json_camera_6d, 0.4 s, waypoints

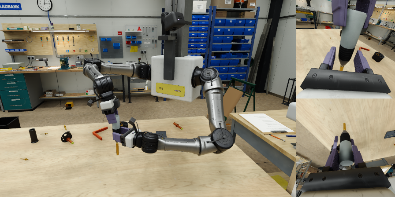R -168 99 837, 21 93 30, 7 -32 95, 37. L -144 174 853, -87 -15 46, 48 -28 83, 52. Base. Camera 689, -1 -95 -32
{"right": {"position": [-0.168, 0.099, 0.837], "rotation": [-0.976, 0.175, 0.130, 0.069, -0.319, 0.945], "gripper": 0.037}, "left": {"position": [-0.144, 0.174, 0.853], "rotation": [-0.007, -0.949, -0.316, 0.485, -0.280, 0.829], "gripper": 0.052}, "base": [0.000, 0.000, 0.000]}

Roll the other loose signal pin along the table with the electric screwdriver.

{"right": {"position": [-0.168, 0.098, 0.837], "rotation": [-0.976, 0.176, 0.131, 0.069, -0.318, 0.945], "gripper": 0.000}, "left": {"position": [-0.165, 0.171, 0.864], "rotation": [-0.011, -0.950, -0.313, 0.484, -0.279, 0.830], "gripper": 0.052}, "base": [0.000, 0.000, 0.000]}
